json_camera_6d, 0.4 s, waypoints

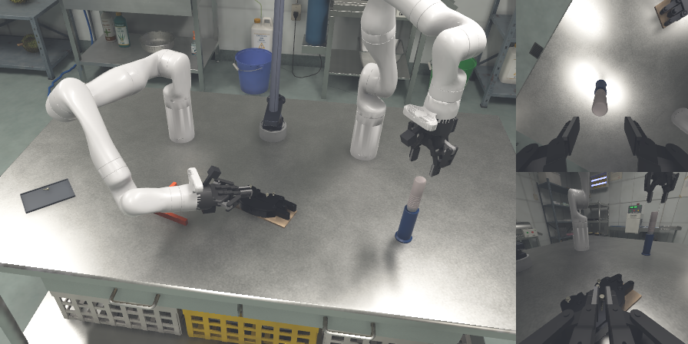R -44 58 1324, 91 -8 40, 36 60 -72, 8. L 414 -26 1137, 0 77 64, -48 -56 68, 62. Camera 978, 0 -77 -64
{"right": {"position": [-0.044, 0.058, 1.324], "rotation": [0.181, -0.798, -0.575, 0.362, 0.597, -0.716], "gripper": 0.008}, "left": {"position": [0.414, -0.026, 1.137], "rotation": [-0.880, 0.303, -0.366, -0.476, -0.562, 0.676], "gripper": 0.062}}

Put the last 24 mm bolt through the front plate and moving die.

{"right": {"position": [-0.023, 0.053, 1.331], "rotation": [0.182, -0.803, -0.567, 0.360, 0.591, -0.722], "gripper": 0.000}, "left": {"position": [0.414, -0.026, 1.137], "rotation": [-0.880, 0.303, -0.366, -0.476, -0.562, 0.676], "gripper": 0.062}}
